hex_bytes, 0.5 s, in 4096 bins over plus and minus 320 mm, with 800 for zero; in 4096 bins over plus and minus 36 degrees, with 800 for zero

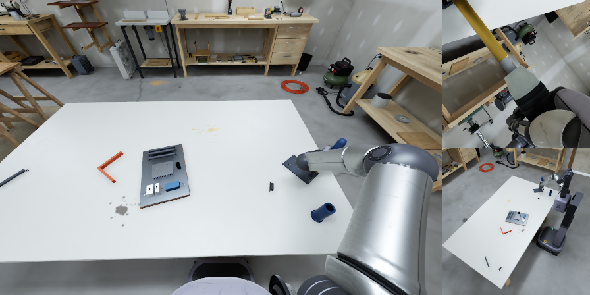R 512 517 379, 96 7 -26, 24 16 96, 0, tips 14 55 98, 18 60 104, 4 32 102, -11 46 101. Base. Head 0 50. Camera 1420, 0 76 65, 100 0 0

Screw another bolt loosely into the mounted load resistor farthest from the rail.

7FD7F980F7FB807812FFF7FF8087F98008008008008008008057F37FC800800800800800
